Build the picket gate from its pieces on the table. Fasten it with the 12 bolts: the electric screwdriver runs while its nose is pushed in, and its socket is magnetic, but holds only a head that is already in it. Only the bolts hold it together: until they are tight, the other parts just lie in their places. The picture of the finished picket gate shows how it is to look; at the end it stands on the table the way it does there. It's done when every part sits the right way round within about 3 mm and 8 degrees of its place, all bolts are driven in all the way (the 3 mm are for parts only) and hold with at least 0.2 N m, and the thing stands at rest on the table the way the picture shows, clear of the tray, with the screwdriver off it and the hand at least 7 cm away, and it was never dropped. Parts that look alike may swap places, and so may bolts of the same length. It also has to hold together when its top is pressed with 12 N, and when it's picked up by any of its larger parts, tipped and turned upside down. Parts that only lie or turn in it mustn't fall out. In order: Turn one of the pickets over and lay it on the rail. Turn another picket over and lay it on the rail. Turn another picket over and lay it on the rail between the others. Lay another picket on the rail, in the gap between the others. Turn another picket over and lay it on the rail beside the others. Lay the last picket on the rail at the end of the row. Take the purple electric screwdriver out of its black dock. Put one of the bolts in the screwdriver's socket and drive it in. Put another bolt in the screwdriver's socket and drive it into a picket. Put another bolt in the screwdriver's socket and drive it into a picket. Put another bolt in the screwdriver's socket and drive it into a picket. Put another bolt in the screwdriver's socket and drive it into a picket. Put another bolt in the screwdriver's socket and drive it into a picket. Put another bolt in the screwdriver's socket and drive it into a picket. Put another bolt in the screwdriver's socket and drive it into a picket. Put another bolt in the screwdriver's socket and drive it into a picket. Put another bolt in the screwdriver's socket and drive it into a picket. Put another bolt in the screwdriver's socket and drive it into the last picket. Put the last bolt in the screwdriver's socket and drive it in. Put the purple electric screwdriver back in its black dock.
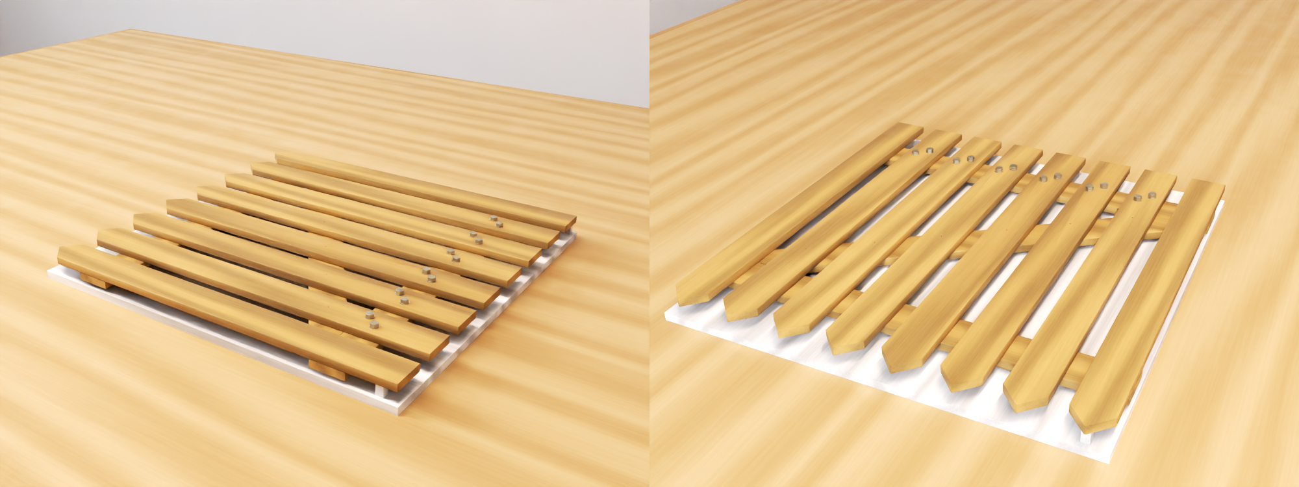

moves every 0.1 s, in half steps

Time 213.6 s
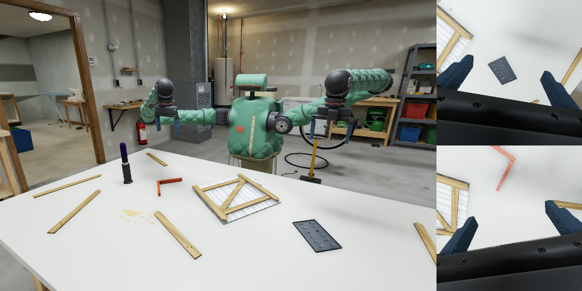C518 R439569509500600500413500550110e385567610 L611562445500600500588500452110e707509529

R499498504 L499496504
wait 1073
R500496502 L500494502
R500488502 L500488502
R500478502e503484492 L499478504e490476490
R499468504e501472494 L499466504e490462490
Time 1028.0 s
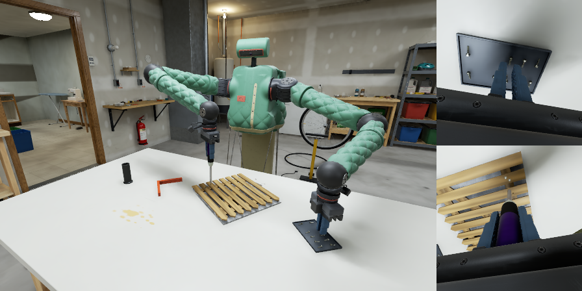C518 R493593481500600500455500589030e412497571 L594632400500600500515500401010e682555490

hold
hold
hold
hold
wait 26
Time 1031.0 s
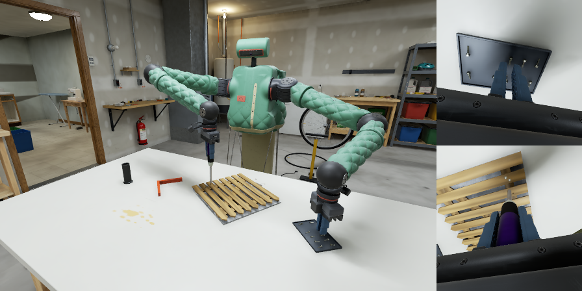C518 R493593481500600500455500589030e412497571 L594632400500600500515500401010e682555490

hold
hold
hold
hold
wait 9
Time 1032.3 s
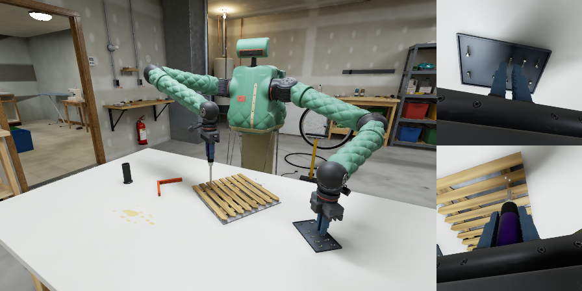C518 R493593481500600500455500589030e412497571 L594632400500600500515500401010e682555490

hold
hold
hold
hold
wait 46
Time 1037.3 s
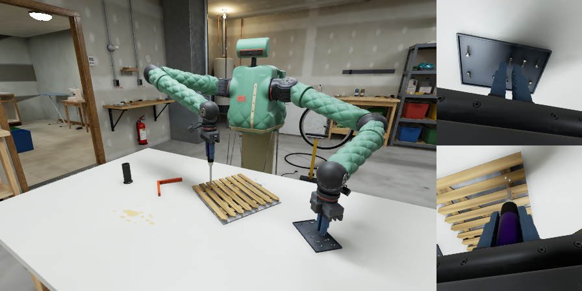C518 R493593481500600500455500589030e412497571 L594632400500600500515500401010e682555490

hold
hold
hold
hold
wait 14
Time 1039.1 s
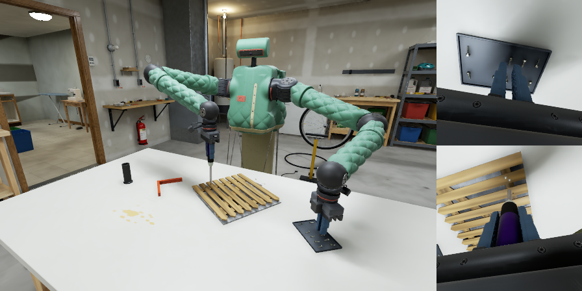C518 R493593481500600500455500589030e412497571 L594632400500600500515500401010e682555490

hold
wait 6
R501498504 L500498502500498500500
R505500505 L498502502
R507502505 L498506502500498498500
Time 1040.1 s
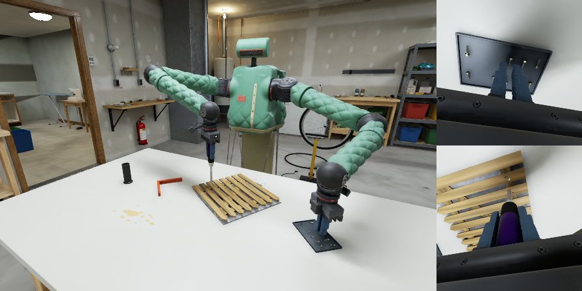C518 R494594482500600500455500589030e412497571 L594633400500600500516500401010e682555490

R507502505 L497508504500498498500
R503502505 L497506504
R501500504 L498506502498498500500
R500500502 L498504502
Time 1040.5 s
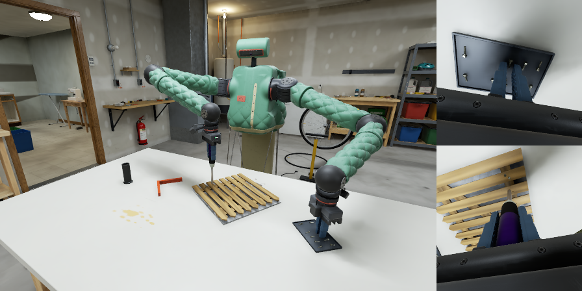C518 R495595482500600500455500589030e413498570 L594635400501600500518499402010e681556490

R500500502 L499504504
R498500502 L499502504
R497500504 L500500502
R499502504
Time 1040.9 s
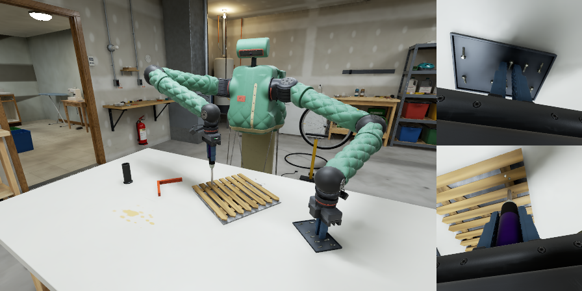C518 R495596482500600500455500589030e413499570 L594636400501600500518499402010e681557490

R500502502
R500500502
R500498502
R499500504e510506490
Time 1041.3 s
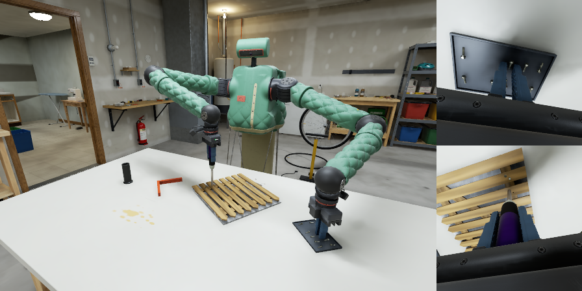C518 R495597482500600500455500589030e413499570 L594636400501600500518499402010e681557490

R499500504 Le481502491
R499496504 Le483510493
R500496502
hold
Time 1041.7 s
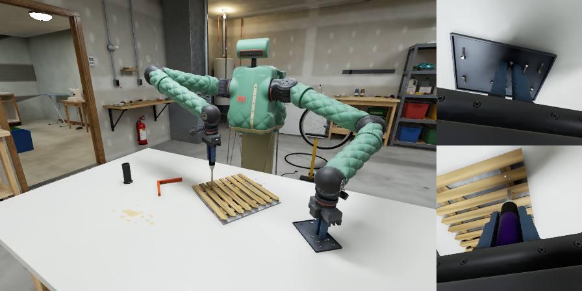C518 R495597482500600500455500589030e413498570 L594636400501600500518499402010e681557490

hold
hold
hold
hold
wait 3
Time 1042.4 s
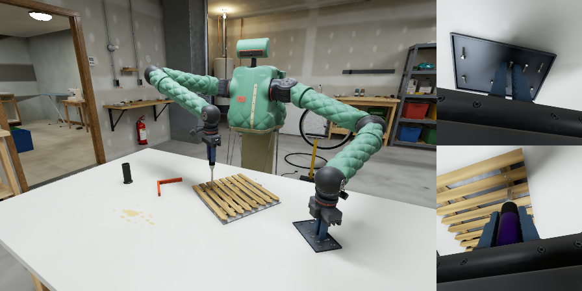C518 R495597482500600500455500589030e413498570 L594636400501600500518499402010e681557490

hold
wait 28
R500496502498500500500
hold
hold
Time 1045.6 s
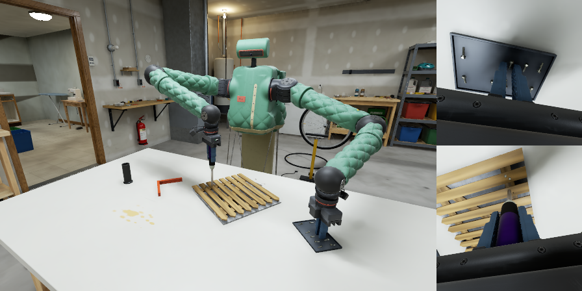C518 R495597482500600500455500589030e413498570 L594636400501600500518499402010e681557490

L500496502500500500497
hold
hold
L499496504500500500497
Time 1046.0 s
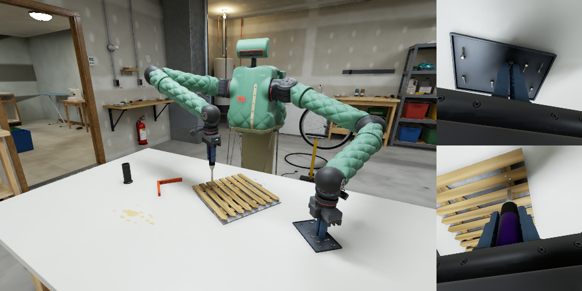C518 R495597482500600500455500589030e413498570 L594636400501600500518500402005e681557490

hold
hold
hold
hold
L500496502498500500506
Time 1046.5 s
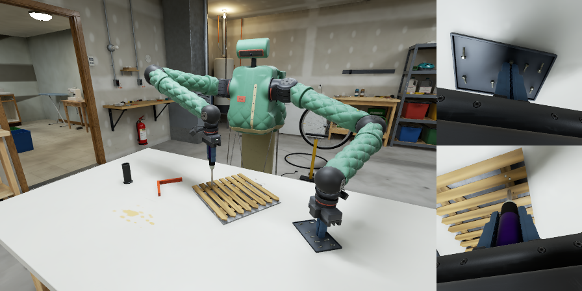C518 R495597482500600500455500589030e413498570 L594636400501600500518500402002e681557490

hold
L500496502500500500500
hold
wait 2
L499494504
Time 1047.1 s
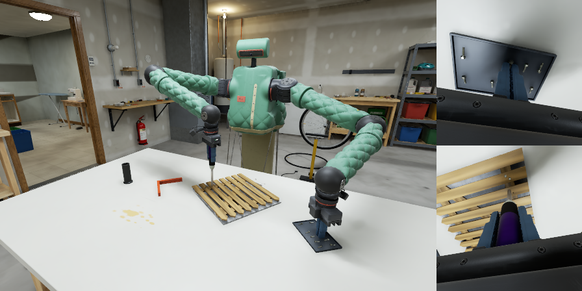C518 R495597482500600500455500589030e413498570 L594636400501600500518499402002e681557490

L499490504
L500482502
L498470502
L495462503500506500500
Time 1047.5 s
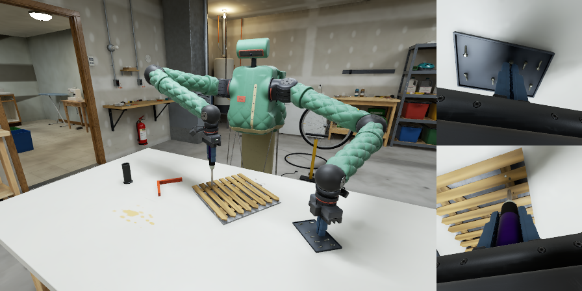C518 R495597482500600500455500589030e413498570 L593633400501600500518499402002e681556490

L490458508504518501500
L484458511506532503500
L473464518509548506500
L466472522511562508500
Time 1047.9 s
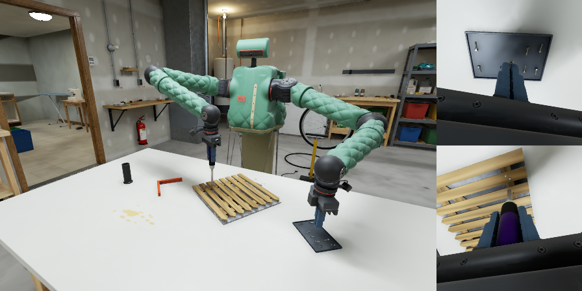C518 R495597482500600500455500589030e413498570 L590626402499600504495504400002e680554489

L459478525512572510500
R499498504 L457480527512578514500
R499500504 L454480529511578516500
R499502504 L454480529511578520500
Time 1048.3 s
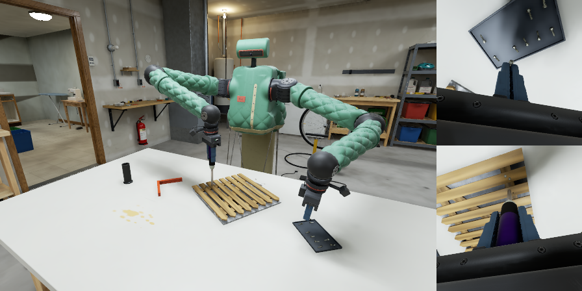C518 R495597482500600500455500589030e413498570 L581622407494599514443508419002e676555487

R500506502 L454484529510578522500
R500508502 L454486529508578524500
R500508502 L454486529508578526500e456510484
L454488529505578527500
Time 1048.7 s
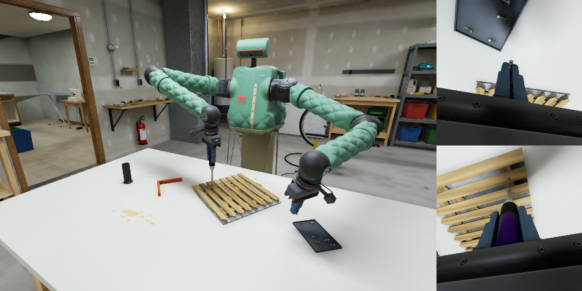C518 R495598482500600500455500589030e413499570 L571620412489596526407499463002e671556484

R499506504 L455488527505576529500
L454490529505576531500
L452490528504574535500
L452492528504574537500
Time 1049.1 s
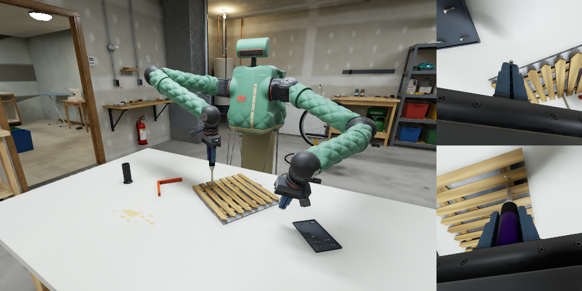C518 R495598482500600500455500589030e413499570 L561618418484592537404477518002e664559483

L454494529503572539500
L454496529503572541500
R500506502 L454496529501570543500
L454496529500570545500
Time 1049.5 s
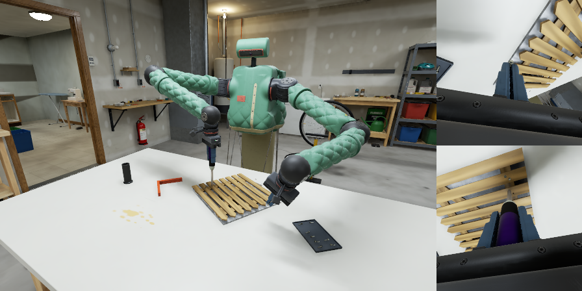C518 R495598482500600500455500589030e413499570 L552618423481586547432454556002e657563482

L457498527500566547500
R499506504 L454500529500566549500
L455500527497564550500
L455502527497564552500
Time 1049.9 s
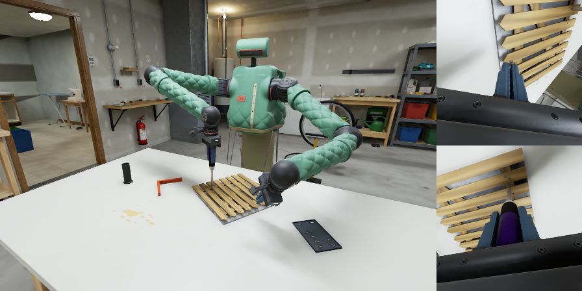C518 R495599482500600500455500589030e413499570 L542618429477579557485439578002e650569481

L457504527497560552500
L454506529496560556500
L457504527496556556500
L457506527494556558500
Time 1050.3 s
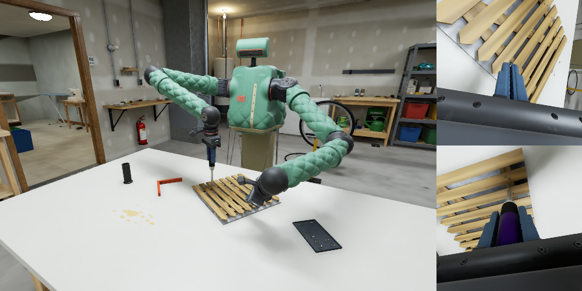C518 R495599482500600500455500589030e413499570 L532619435475570567550450571002e642575482

R500506502 L457508527494554560500
L457510525494550560500
L464514522495542552500
L470520519496534544500
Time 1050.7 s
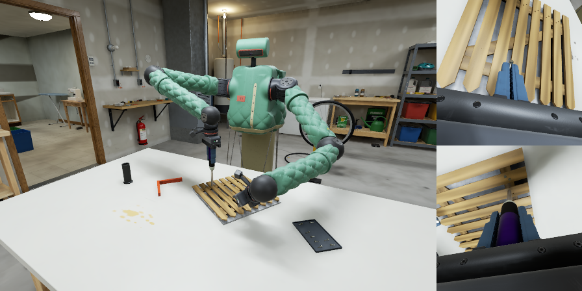C518 R495599482500600500455500589030e413499569 L524622440473561574587482546002e633582484

L479524515496524532500
L488526510497514520500
R499506504 L495524505499506508500
L498518502
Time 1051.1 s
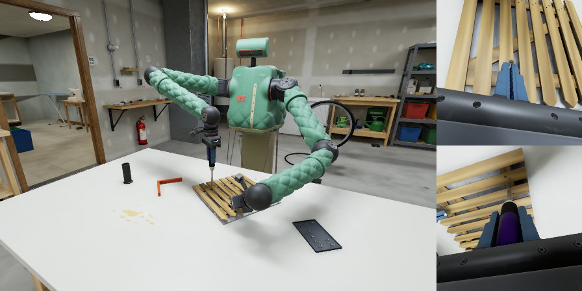C518 R495599482500600500455500589030e413499569 L521628441472558577593498536002e629586485

L500510502
R500506502 L500502502
hold
L499502504
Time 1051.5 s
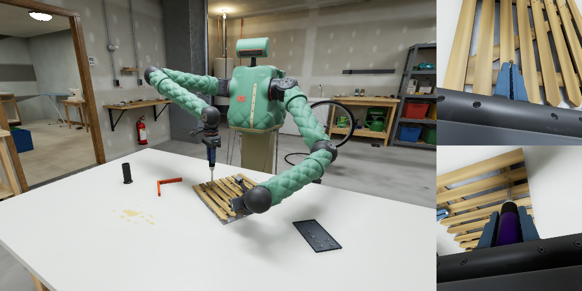C518 R495599482500600500455500589030e413499569 L521630441472558577594498535002e629587485

hold
hold
hold
hold
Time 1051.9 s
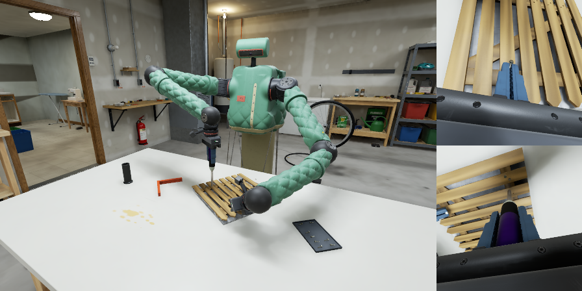C518 R495599482500600500455500589030e413499569 L521630441472557577594498535002e629587485

hold
hold
hold
hold
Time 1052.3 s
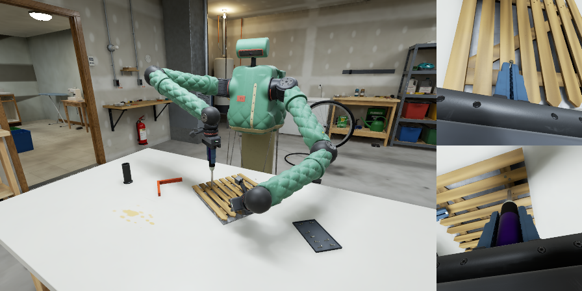C518 R495599482500600500455500589030e413500569 L521630441472557577594498535002e629587485

hold
hold
hold
hold
